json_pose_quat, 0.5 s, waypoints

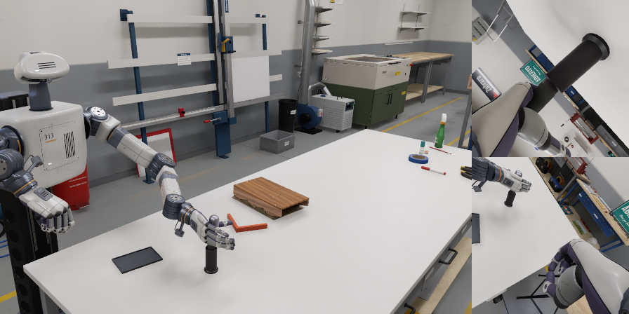R 501 -341 258, 0 0 -100, 94 34 0, 0, tips 18 40 106, 19 54 108, 7 43 70, -10 41 63, -21 40 56. L 796 79 133, 85 51 -9, -49 85 20, 96, tips 16 12 123, 21 -105 125, 4 -106 125, -12 -106 122, -28 -103 103. Base. Camera 1342 -971 815, -43 84 -33, 89 46 3
{"right": {"position": [0.501, -0.341, 0.258], "rotation": [0.002, 0.574, 0.819, 0.001], "gripper": 0.000, "thumb": [0.018, 0.040, 0.106], "index": [0.019, 0.054, 0.108], "middle": [0.007, 0.043, 0.070], "ring": [-0.010, 0.041, 0.063], "little": [-0.021, 0.040, 0.056]}, "left": {"position": [0.796, 0.079, 0.133], "rotation": [0.630, -0.125, 0.727, 0.244], "gripper": 0.096, "thumb": [0.016, 0.012, 0.123], "index": [0.021, -0.105, 0.125], "middle": [0.004, -0.106, 0.125], "ring": [-0.012, -0.106, 0.122], "little": [-0.028, -0.103, 0.103]}, "base": [0.000, 0.000, 0.000]}

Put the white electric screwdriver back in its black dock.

{"right": {"gripper": 0.024, "thumb": [0.017, 0.020, 0.106], "index": [0.017, 0.074, 0.108], "middle": [0.007, 0.043, 0.074], "ring": [-0.010, 0.040, 0.065], "little": [-0.021, 0.040, 0.058]}, "left": {"position": [0.749, 0.046, 0.138], "rotation": [0.631, -0.122, 0.727, 0.241], "thumb": [0.015, 0.012, 0.123], "index": [0.021, -0.106, 0.124], "little": [-0.028, -0.104, 0.102]}}
